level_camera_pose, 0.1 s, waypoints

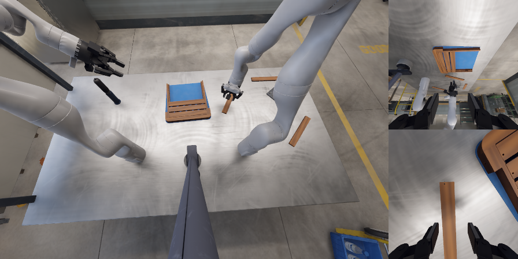R 231 721 513, 0 100 0, -89 0 45, 52. L -352 459 484, 71 70 4, -6 0 100, 53. Camera 800, 0 93 36, 100 0 0
R558680378500600500411500545052 L412615371571570504494500600053

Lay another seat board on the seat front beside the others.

R561681378500600500410500543052 L412615371572569504494500600053
